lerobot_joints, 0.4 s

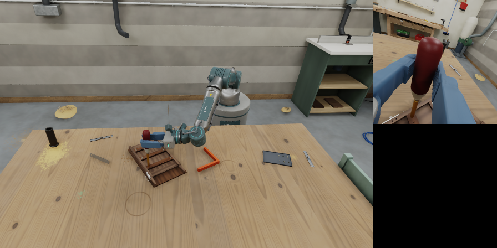R joints 26 62 56 -88 74 -63, 631 -562 953, -22 -96 -17, -97 22 0, 32. Torso joints 55. Base. Camera 1542 -480 1654, -82 10 -56, 10 99 3
{"j1.pos": 26.3, "j2.pos": 61.8, "j3.pos": 55.9, "j4.pos": -88.0, "j5.pos": 74.0, "j6.pos": -63.2, "grip.pos": 36, "t1.pos": 54.6, "forward.pos": 0.0, "left.pos": 0.0, "turn_left.pos": 0.0}

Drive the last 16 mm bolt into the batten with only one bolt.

{"j1.pos": 26.3, "j2.pos": 62.8, "j3.pos": 55.3, "j4.pos": -88.2, "j5.pos": 74.0, "j6.pos": -62.6, "grip.pos": 25, "t1.pos": 54.5, "forward.pos": 0.0, "left.pos": 0.0, "turn_left.pos": 0.0}
